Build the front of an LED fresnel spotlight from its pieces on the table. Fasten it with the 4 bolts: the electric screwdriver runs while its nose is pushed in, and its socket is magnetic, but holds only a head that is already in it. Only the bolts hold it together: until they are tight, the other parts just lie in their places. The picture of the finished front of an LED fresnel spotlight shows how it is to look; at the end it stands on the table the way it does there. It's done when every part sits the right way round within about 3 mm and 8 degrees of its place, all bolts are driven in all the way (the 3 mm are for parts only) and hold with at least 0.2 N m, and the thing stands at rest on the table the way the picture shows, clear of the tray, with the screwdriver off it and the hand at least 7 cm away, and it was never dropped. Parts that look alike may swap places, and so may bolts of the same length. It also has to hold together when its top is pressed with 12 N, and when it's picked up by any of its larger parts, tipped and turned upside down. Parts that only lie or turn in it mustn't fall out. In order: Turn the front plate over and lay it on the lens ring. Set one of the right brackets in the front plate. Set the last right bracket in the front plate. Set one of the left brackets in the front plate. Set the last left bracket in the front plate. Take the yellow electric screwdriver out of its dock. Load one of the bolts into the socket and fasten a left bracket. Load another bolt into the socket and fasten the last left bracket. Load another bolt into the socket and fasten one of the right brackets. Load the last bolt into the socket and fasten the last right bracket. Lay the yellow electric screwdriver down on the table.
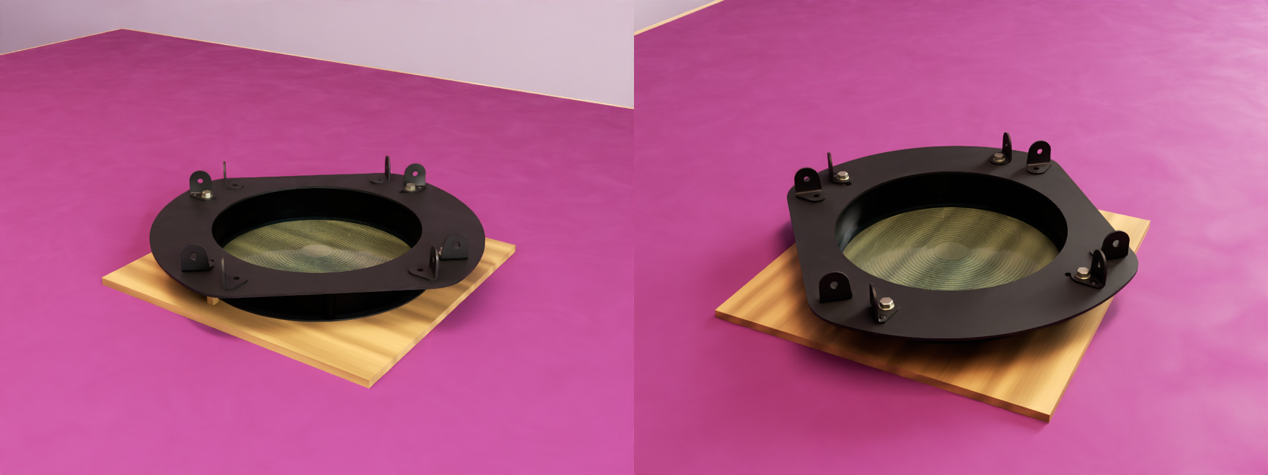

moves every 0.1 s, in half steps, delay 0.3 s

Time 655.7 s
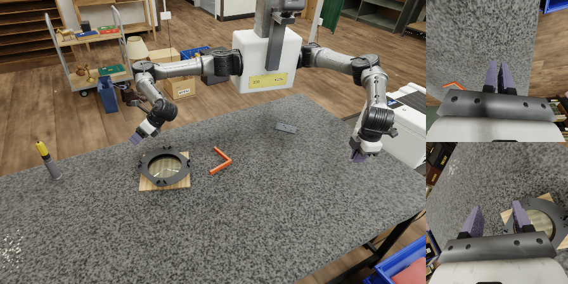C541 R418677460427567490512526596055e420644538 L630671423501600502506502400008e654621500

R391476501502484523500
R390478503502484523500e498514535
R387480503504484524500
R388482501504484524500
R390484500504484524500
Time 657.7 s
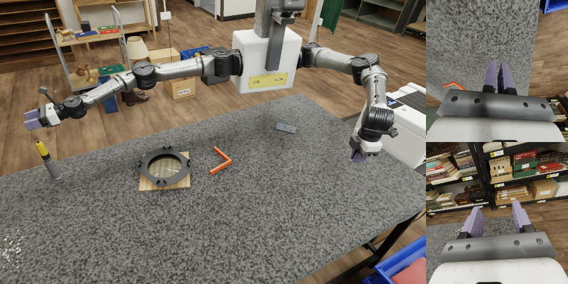C541 R316658463411507454454500589055e422645535 L630671423501600502506502400008e653620500

R500500500
R500502500 L500502500
R500512500e500510500 L500512500
R500524500e500524500 L500524500
R500538500e499540501 L500538500e500538500
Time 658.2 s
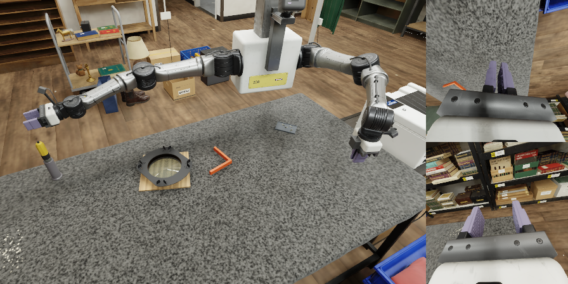C541 R316658462412508454454500589055e422644534 L630671423501600502506502400008e653620500

R500548500e500550500 L501548501e500548500
R500558500e500560500 L500558500e500558500
R500566500e500568500 L500566500e500566500
R500572500e500576500 L500570500e499572501
R500578500e500584500 L500572500e497574503
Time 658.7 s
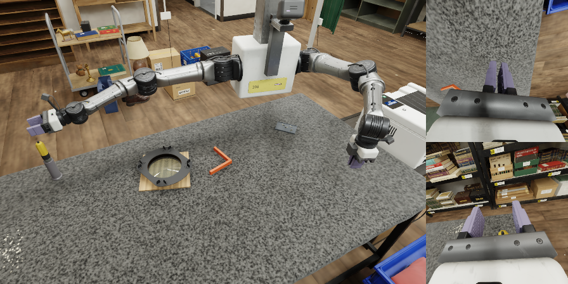C541 R316667462412508454454500589055e422651534 L630680423501600502506502400008e653627500

R499576499e501590499 L501570501e496572504
R497568497e500592497 L501566501e494570506
R496558496e500594497 L500558500e491562505
R493548496e500590497 L500550500e490554507
R493538496e500582497 L499538501e490542507
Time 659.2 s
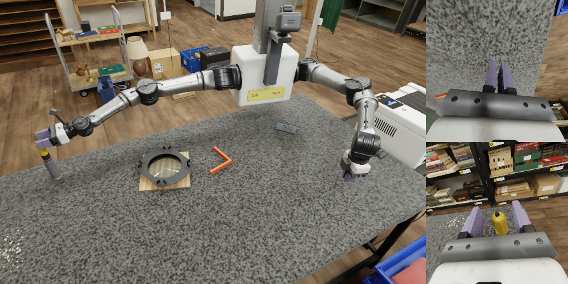C541 R317685463412508453453500588055e422665534 L631698423501600502506502400008e654645499

R494524494e500568497 L500522503e490528507
R496510496e500550500 L500508500e490514507
hold
hold
hold
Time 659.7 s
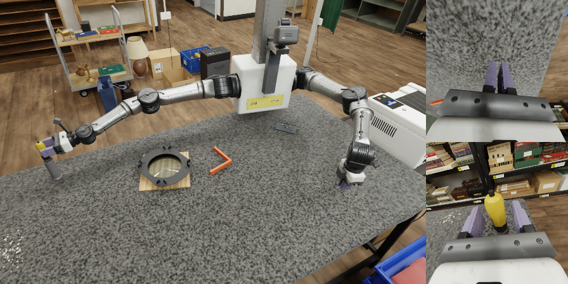C541 R316695463412508454453500588055e422678534 L630708423501600502506502400008e654656499

hold
hold
hold
hold
hold
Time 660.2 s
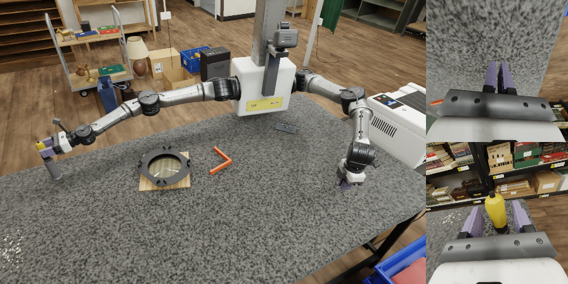C541 R316694462412508454454500589055e422680533 L630708423501600502505502400008e654657500

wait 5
R497500500
R494502500
R493502496500500503500
R493502496 L500500500
hold
hold
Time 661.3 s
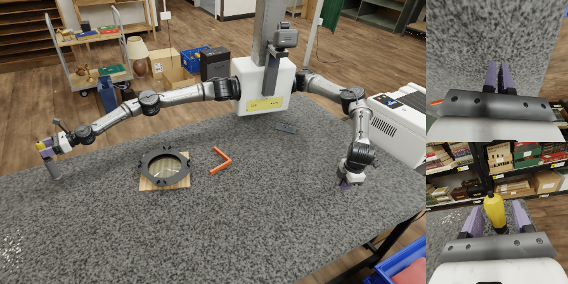C541 R315695463412508454454500589055e422680532 L630708423501600502506502400008e654657500

hold
R500500500500500500477
hold
hold
hold
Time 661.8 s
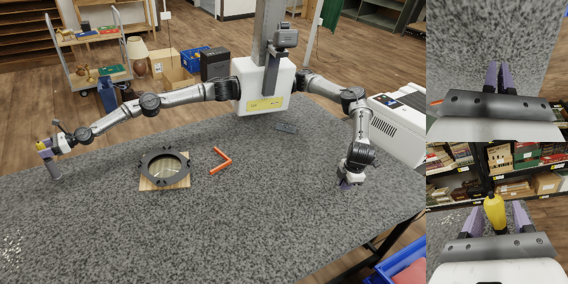C541 R315695462412506454454500589055e424679528 L631708423501600502506502400008e654657500

hold
hold
hold
hold
R500500500500500500467
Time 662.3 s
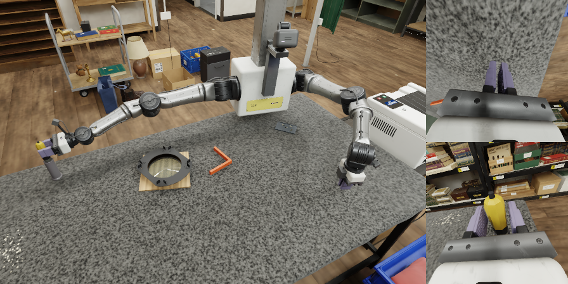C541 R315695462412506454454500589038e424679528 L631708423501600502506502400008e654657500

hold
hold
hold
hold
hold
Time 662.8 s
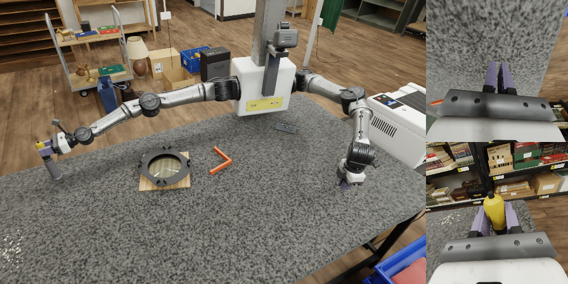C541 R315695462412506454454500589030e424679528 L630708423501600502506502400008e654657500

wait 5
R500492500 L500492500
R500480500e500482500 L500480500e500480500
R499466501e500464497 L500466500e500464500
R500452497e500450497 L499454499e500452500
R499444499e500444500 L499448499e500446500
R500436500e500436500 L497438500e500438500
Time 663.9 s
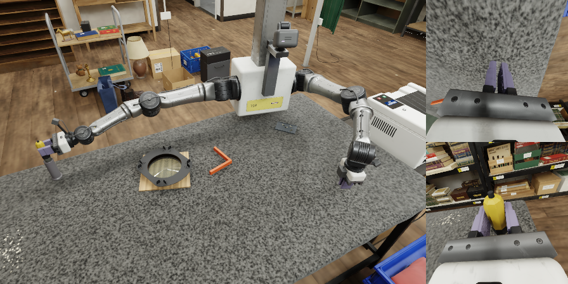C541 R315694462412507454454500589030e424678528 L631706423501600502506502400008e654656500

R499430501e500428500 L500432500e501430499
R500426500e501420499 L499428499e501426499
R500426500e500412497 L499428499e504424496
R501430501e500408497 L499432499e507426496
R501436501e500408497 L501436499e510430493
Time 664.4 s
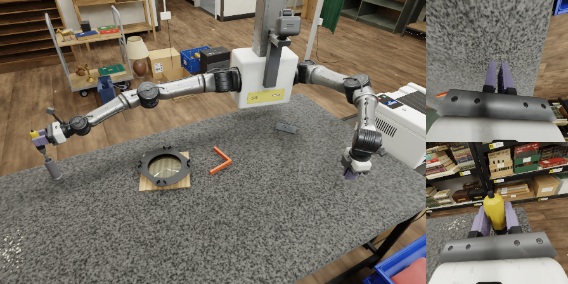C541 R314679462412507454454500589030e424665528 L631691423501600502506502400008e653641500

R503444503e502410496 L500446497e512438492
R504456502e502418496 L499458499e513450490
R503470503e502430496 L499472499e513462490
R503484503e502446496 L499486499e514476492
Re502464496 Le510488493
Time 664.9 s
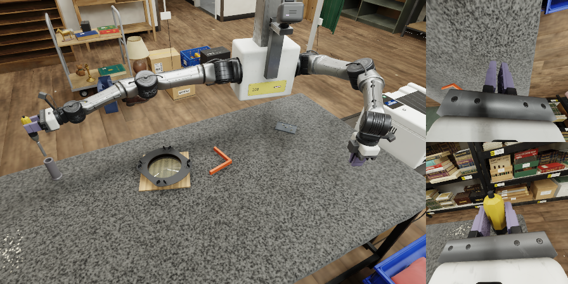C541 R314662462411507454454500589030e424651528 L631674423501600501506501400008e652625501

hold
L500500500
hold
hold
hold
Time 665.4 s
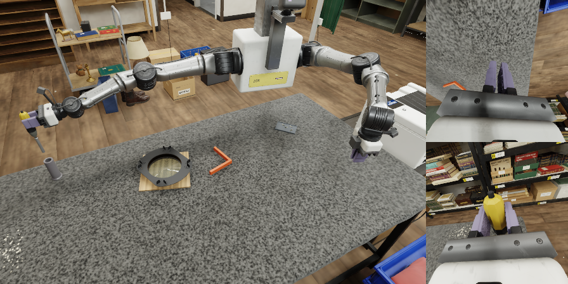C541 R315658462412506454453500589030e424642528 L630670423501600502506502400008e654619500

hold
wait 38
R502498496
R507498485500498500500
R519498468500496500500
R534498446500492500500
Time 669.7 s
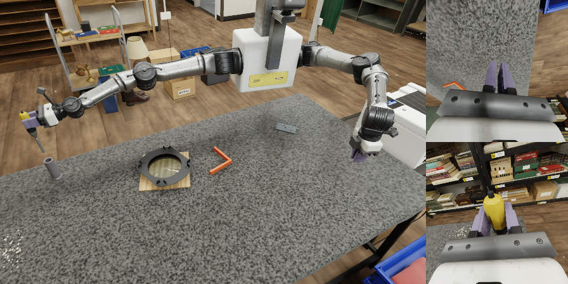C541 R315658462412507454454500589030e424642528 L631670423501600502506502400008e654619500

R546498429500488500500e504500490
R554498418500486500500
R560498415499486501500e509504480
R564496414499486501500 Le501492499
R567498417500486500500e509498480
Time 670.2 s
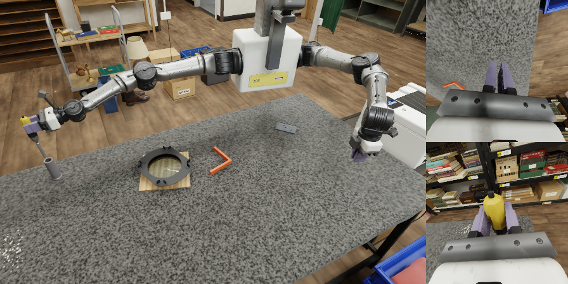C541 R321658452414507449449500586030e424641526 L631670423501600502506502400008e654620500

R573496417500486500500 Le503490497
R574502424500486500500e506506486
R578494426500486500500 Le504490499
R577502433500486500500e504504490
R580496433499486499500 Le501488499
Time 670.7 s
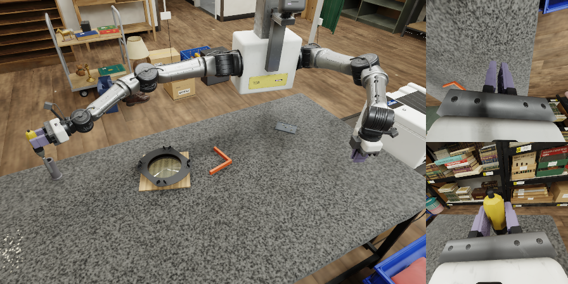C541 R338658430421506439439500579030e427640521 L630671423501600502505502400008e653621500

R581506434500486500500e507506485
R585496433500486500500
R584504434500486500500
R585494433500486500500
R582498436500488500500
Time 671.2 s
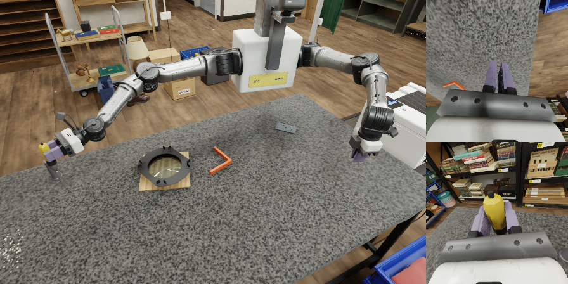C541 R359657412429506430430500571030e429638516 L630670423501600502506502400008e654619500

R579498441500488500500
R569502451500490500500
R550500463500492500500
R530498477500494500500
R510498490
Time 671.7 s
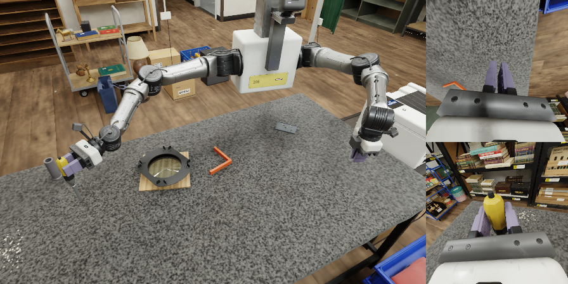C541 R381658396437507422422500563030e434637509 L631670423501600502506502400008e654620500

hold
R500500500
hold
hold
hold
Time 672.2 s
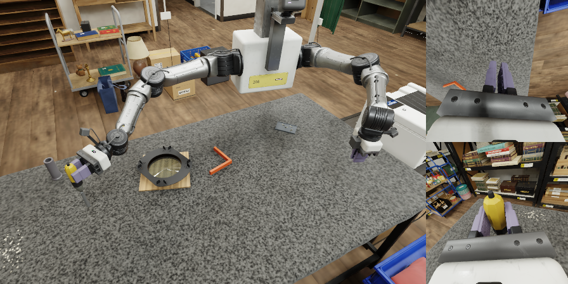C541 R388658391441507420419500559030e436637505 L630670423501600502506502400008e654620500

B498500500
B490498500
B477495500
B463491500
B452489499
B443487499
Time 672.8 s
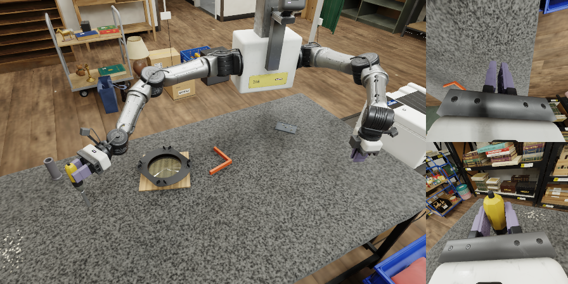C541 R388658391441507420419500559030e436637507 L630670424501600502506502400008e653620501

B438486499
B436485500
B438485500
B443487500
B450489499
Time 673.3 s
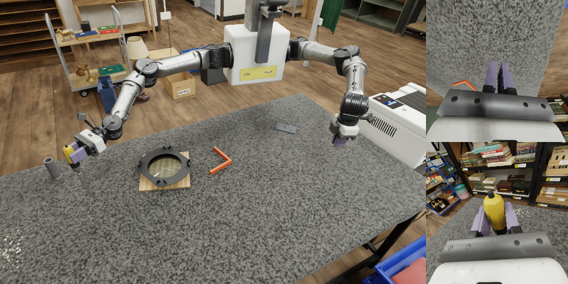C541 R376658415441507420420500559030e424637530 L619670447501600502505502400008e642620524

B461491499
B474493500
B488497500
B492499500
B485497500
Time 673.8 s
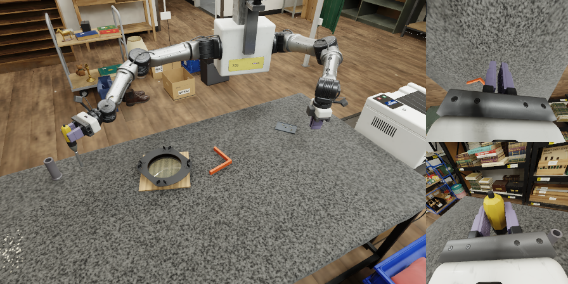C541 R363658442441507420420500559030e412637556 L606671474501600502505502400008e629620550

B471493500
B458490500
B447487500
B439486500
B436485500
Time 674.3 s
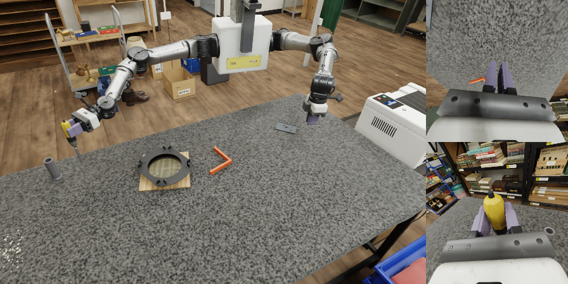C541 R361658448441507420420501559030e408637564 L603669480501600502505501400008e625620558

B436485500
R497498500 B439486500
B445487499
B454489500
B466492500
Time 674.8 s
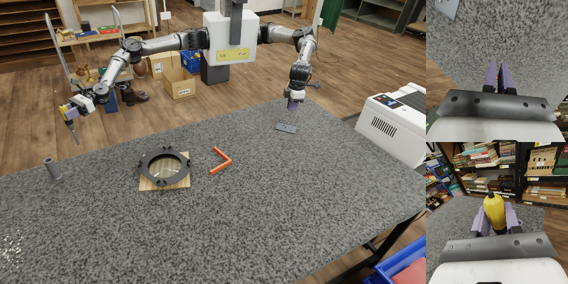C541 R346658477441507420420500559030e394637592 L588670509501600502505502400008e612620586

B479495500
B492498502
B500500514
B502500531
B501500542
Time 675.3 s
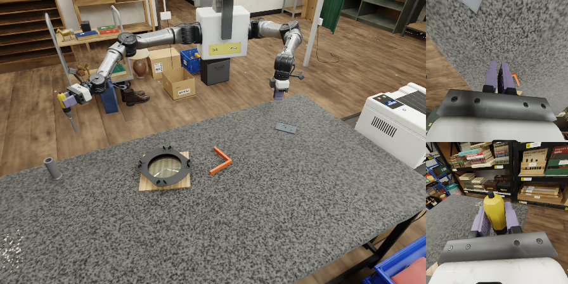C541 R336658498441507420420500560030e384637612 L578671530501600502505502400008e602620606

B500500540
B499500525
B499500515
B499500520
B500500535
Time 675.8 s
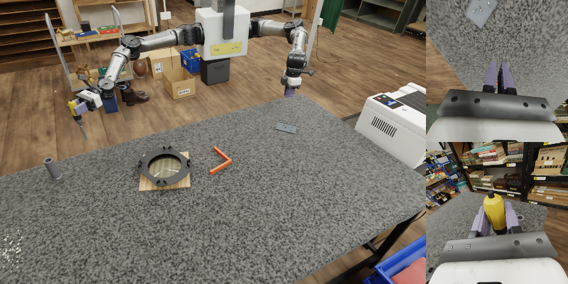C541 R357658480449507414414500551030e393637599 L595670536501600502515502401008e610620615

B500500543
B500500537
B500500520
hold
hold
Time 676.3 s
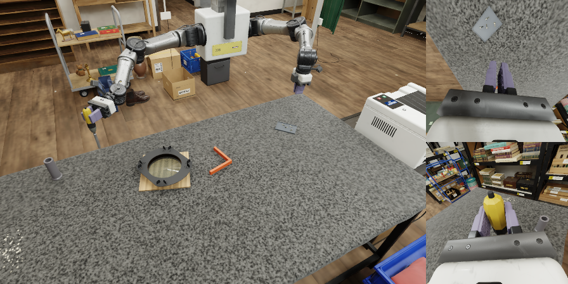C541 R378658465458507410409500542030e403637587 L609670545501600502525502403008e617620625

hold
hold
hold
hold
hold
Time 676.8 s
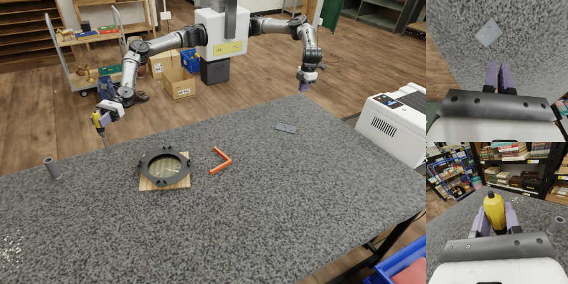C541 R385658461461507408408500539030e406637584 L614670548500600502528502404008e619620628

hold
hold
hold
hold
hold
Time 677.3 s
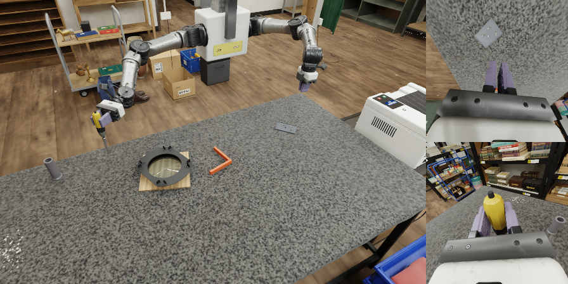C541 R386658461461507408408500539030e406637584 L614670548501600502528502404008e619620628

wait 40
R507498502500496500500 L500506500500502500500
R517498506500492500500 L501514501499506499500
R535496514500484500500 L501532504500514497500
R556490521500474500500 L503550509499524496500
R571486526500466500500 L500566511499530496500
R577488529500462500500 L501570513497532494500
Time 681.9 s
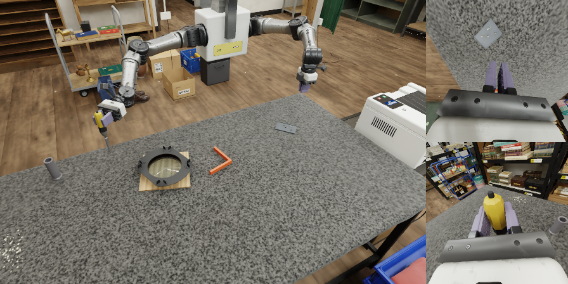C541 R388658462464507407407500536030e405637585 L615672548501600502526501403008e620621628

R580488529499460501500 L501574513497532494500e517522506
R580486529499462501500 L504574513497534494500
R580488529500462500500 L504574513497534494500
R581488530500462500500 L504572513497534494500
R581486530500460500500 L503572511499534493500
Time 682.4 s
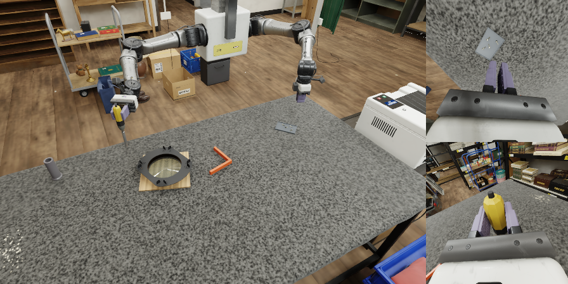C541 R407655469494507400400500506030e396638594 L615690551506600499499499400008e624626630

R581486530500460500500 L503572511499532493500
R574488529500464500500 L501566510497530494500e507526502
R564492527500470500500 L503558509497526494500
R556494524500474500500 L501550507499524496500
R552494523500476500500 L501546507499520496500
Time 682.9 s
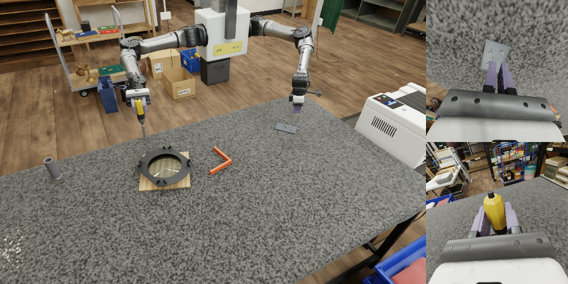C541 R428653477527507404404500472030e392640599 L616709555511599495469499405008e628635631

R545494521499478499500 L501538504497518497500
R543496522499480499500 L501532504499516499500
R543496522500480500500 L501532504500516497500
R554492531499474499500 L501528504500514497500
R568492540499468499500e500514500 L498526504499512499500e499508499
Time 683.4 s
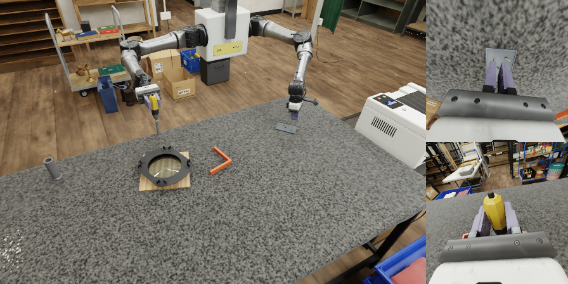C541 R442651483547507412412500452030e391642600 L616720556513599491451499413008e629641632

R578494547500464500500 L500516503
R582492552500462500500
R582490554500462500500 L501498499
R581498559500462500500
R580500564500464500500
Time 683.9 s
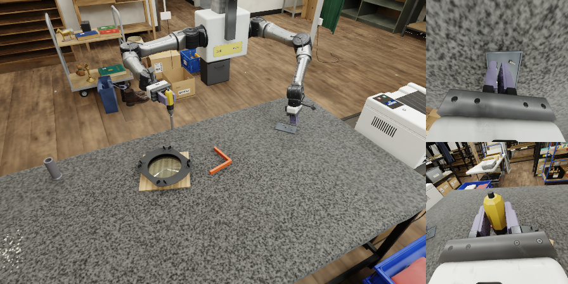C541 R458651493569507428427500431030e390645601 L616727558514598490443499418008e629644632

R582502569500464500500
R584502571500462500500
R584506574500462500500
R583510576500464500500
R582512574500464500500
